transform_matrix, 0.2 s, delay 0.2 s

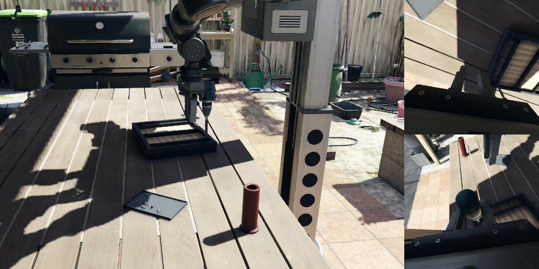R 296 106 199, -5 77 -64, 100 7 0, 36. L 367 280 181, 0 0 -100, 25 -97 0, 28. Base. Camera 453 1439 543, -10 -93 -34, -99 10 2
right matrix: -0.047 0.998 -0.051 0.296 0.633 0.070 0.771 0.106 0.772 0.004 -0.635 0.199; gripper: 0.036
left matrix: 0.968 0.251 -0.003 0.367 0.251 -0.968 0.000 0.280 -0.003 0.000 -1.000 0.181; gripper: 0.028
base: 0.000 0.000 0.000

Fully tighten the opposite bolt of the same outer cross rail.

right matrix: -0.037 0.998 -0.043 0.296 0.635 0.056 0.771 0.107 0.772 0.001 -0.636 0.205; gripper: 0.000
left matrix: 0.968 0.250 -0.004 0.368 0.250 -0.968 0.000 0.281 -0.004 -0.001 -1.000 0.181
